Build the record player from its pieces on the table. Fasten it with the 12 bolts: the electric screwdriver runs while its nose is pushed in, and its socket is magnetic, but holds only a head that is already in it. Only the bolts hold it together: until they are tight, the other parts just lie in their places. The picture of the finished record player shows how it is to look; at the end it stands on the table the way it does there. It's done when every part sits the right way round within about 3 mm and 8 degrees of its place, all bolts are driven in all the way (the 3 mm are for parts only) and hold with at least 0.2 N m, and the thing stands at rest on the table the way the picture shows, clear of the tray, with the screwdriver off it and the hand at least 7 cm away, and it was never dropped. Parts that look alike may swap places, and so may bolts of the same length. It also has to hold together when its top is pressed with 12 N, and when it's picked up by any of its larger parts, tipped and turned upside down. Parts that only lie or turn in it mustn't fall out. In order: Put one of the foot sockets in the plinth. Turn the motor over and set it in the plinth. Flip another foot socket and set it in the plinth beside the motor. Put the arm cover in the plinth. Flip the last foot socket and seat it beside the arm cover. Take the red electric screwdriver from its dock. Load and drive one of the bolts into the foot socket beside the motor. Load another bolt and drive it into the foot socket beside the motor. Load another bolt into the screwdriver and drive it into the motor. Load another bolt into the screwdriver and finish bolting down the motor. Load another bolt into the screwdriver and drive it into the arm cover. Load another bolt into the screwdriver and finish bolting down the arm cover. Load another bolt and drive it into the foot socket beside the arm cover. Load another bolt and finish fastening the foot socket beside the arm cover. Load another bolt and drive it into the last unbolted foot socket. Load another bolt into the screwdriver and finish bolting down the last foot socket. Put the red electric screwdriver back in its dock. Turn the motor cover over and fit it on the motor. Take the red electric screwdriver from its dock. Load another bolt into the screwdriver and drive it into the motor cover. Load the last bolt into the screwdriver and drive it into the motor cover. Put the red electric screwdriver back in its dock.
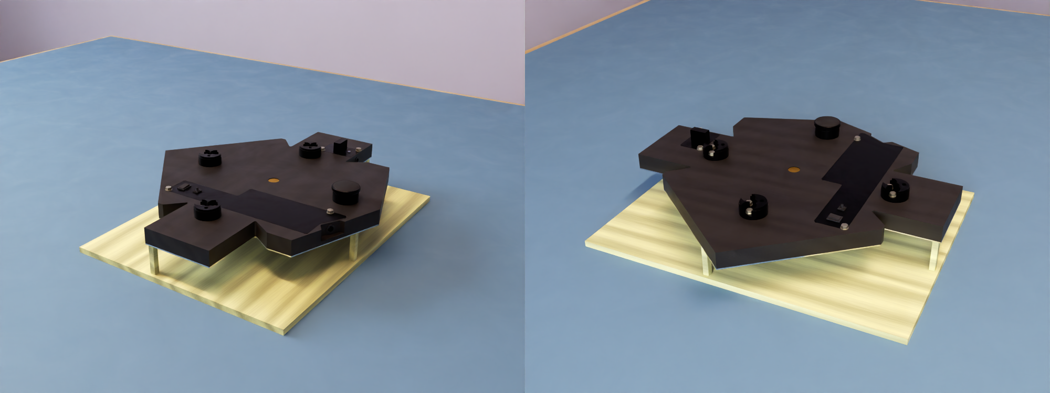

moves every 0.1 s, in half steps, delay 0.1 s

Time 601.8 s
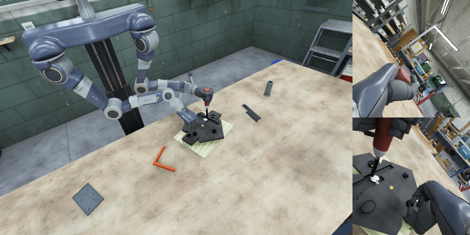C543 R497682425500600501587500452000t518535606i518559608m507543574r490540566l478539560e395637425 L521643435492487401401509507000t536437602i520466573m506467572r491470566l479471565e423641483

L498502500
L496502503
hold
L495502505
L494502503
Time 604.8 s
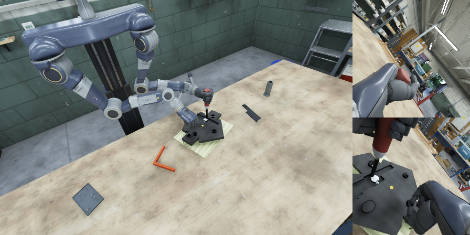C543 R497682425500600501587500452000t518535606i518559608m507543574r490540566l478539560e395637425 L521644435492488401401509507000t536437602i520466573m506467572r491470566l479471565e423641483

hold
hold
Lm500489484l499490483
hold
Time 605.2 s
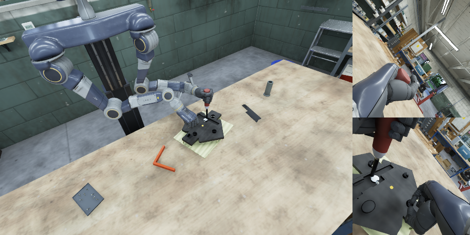C543 R497682425500600501587500452000t518535606i518559608m507543574r490540566l478539560e395637425 L521644435492488401401509507000t536437602i520466573m506467572r491470566l479471565e424641483

Le502504488
L496506501
hold
hold
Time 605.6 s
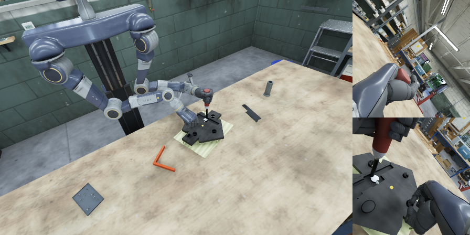C543 R497682425500600501587500452000t518535606i518559608m507543574r490540566l478539560e395637425 L521645435492488401401509507000t536437602i520466573m506467572r491470566l478471564e423642482

L498506500
hold
L500506500
hold
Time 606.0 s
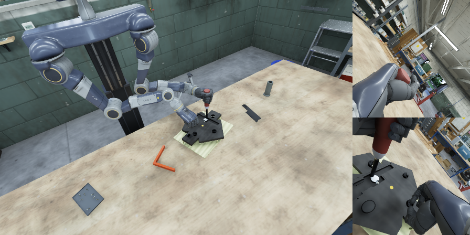C543 R497682425500600501587500452000t518535606i518559608m507543574r490540566l478539560e395637425 L521645435492488401401509507000t536437602i520466573m506467572r491470566l479471564e424642482

L498506502
hold
L496506503r499486488l500490483
hold
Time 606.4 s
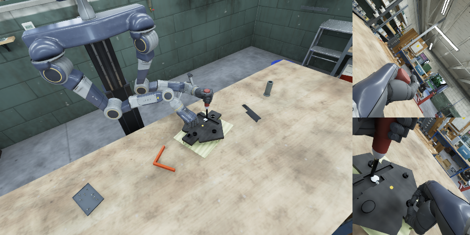C543 R497682425500600501587500452000t518535606i518559608m507543574r490540566l478539560e395637425 L521645436492487401401509507000t536437602i520466573m506467572r491470566l479471564e424642482

L496506501
L496506501i501490484
L496508499m499489484
hold
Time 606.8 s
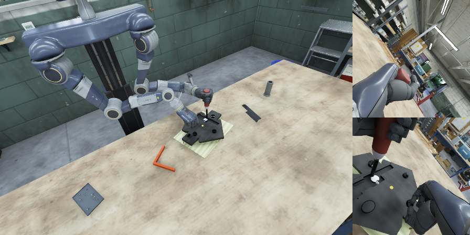C543 R497682425500600501587500452000t518535606i518559608m507543574r490540566l478539560e395637425 L521645435492488401401510507000t536437602i519466573m505467572r491470566l479471564e423642482

L498506498
L500506500i502491483
hold
L498506502m500489484r498486488
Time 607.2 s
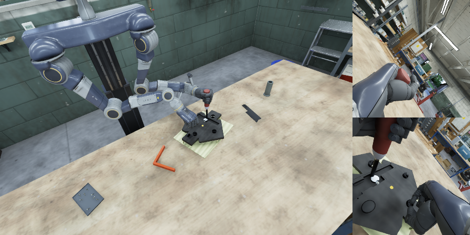C543 R497682425500600501587500452000t518535606i518559608m507543574r490540566l478539560e395637425 L521645435492488401401509507000t536437602i519466573m505467572r491470566l479471564e424642482

hold
hold
hold
hold
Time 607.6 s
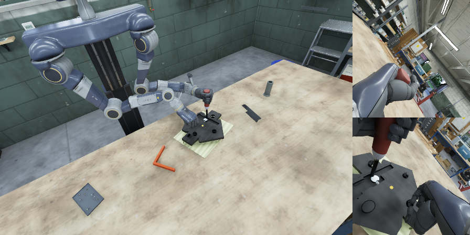C543 R497682425500600501587500452000t518535606i518559608m507543574r490540566l478539560e395637425 L521645435492488401401509507000t536437602i519466573m505467572r491470566l479471564e424642482

Le504502483
L498506500m501489484
L498508500
Li503491483
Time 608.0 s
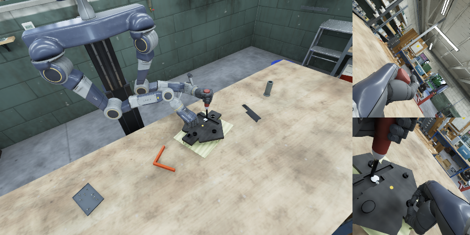C543 R497682425500600501587500452000t518535606i518559608m507543574r490540566l478539560e395637425 L521645435492488401401509506000t536437602i519466573m506467572r491470566l479471564e424642480

hold
hold
hold
Li502491483
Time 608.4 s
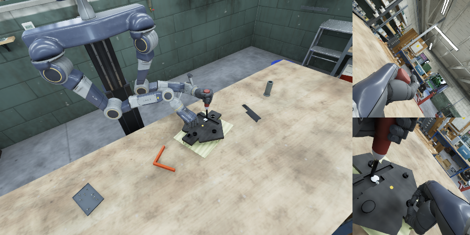C543 R497682425500600501587500452000t518535606i518559608m507543574r490540566l478539560e395637425 L521645435492488401401509507000t536437602i520466573m506467572r491470566l479471564e424642480

hold
Lm500489484
hold
hold
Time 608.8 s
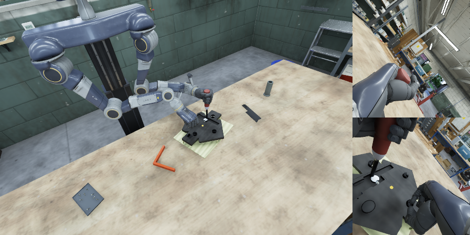C543 R497682425500600501587500452000t518535606i518559608m507543574r490540565l478539560e395637425 L521646435493488401401509506000t536437602i520466572m506466572r491470566l479471565e424642480

L498508500
hold
hold
hold
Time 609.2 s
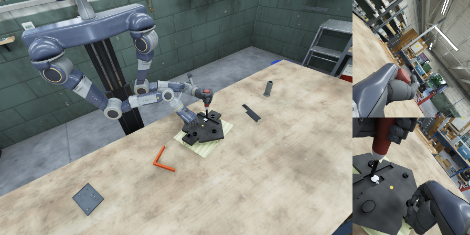C543 R496682425500600501587500452000t518535606i518559608m507543574r490540566l478539560e395637425 L521646435492488401401509506000t536437602i520466572m506466572r491470566l479471565e424642480

hold
hold
L498506502
hold
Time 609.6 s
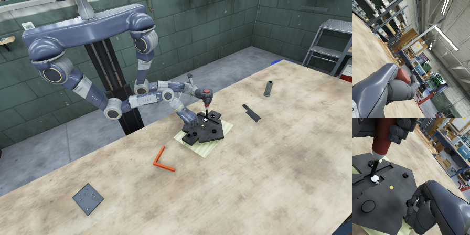C543 R497682425500600501587500452000t518535606i518559608m507543574r490540566l478539560e395637425 L521646435492488401401509507000t536437602i520466572m506466572r491470566l479471565e424642480

hold
Lm499489483
hold
hold
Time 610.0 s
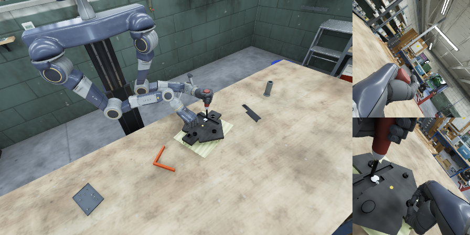C543 R497682425500600501587500452000t518535606i518559608m507543574r490540566l478539560e395637425 L521645435492488401401509507000t536437602i520466572m505466572r491470566l479471564e424642480

Li502490484
Lm500489483
hold
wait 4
R496500499500502500500t500497500i500502499
